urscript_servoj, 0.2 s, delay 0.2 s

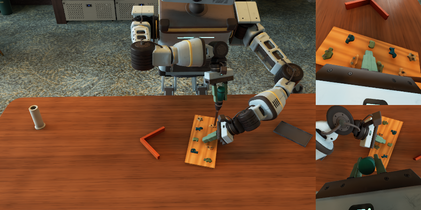R joints 123 3 -90 109 -110 89 -88, 426 86 183, 40 11 -91, 26 -97 0, 33. L joints 94 32 -86 83 -64 50 -69, 517 26 23, -12 -75 -65, -99 17 -1, 0. Torso joints 383. Base. Camera 1350 -199 893, -78 1 -63, 2 100 0
servoj([2.1482, 0.0546, -1.5783, 1.9091, -1.9280, 1.5520, -1.5418]) # right
rq_move(179) # right
servoj([1.6370, 0.5577, -1.5027, 1.4531, -1.1181, 0.8748, -1.2043]) # left
rq_move(255) # left
set_torso([0.383])
set_base([0.000, 0.000, 0.0000])

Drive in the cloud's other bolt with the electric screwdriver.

servoj([2.1428, 0.0545, -1.5854, 1.9014, -1.9327, 1.5460, -1.5488]) # right
rq_move(255) # right
servoj([1.6306, 0.5476, -1.5191, 1.4369, -1.1318, 0.8772, -1.2017]) # left
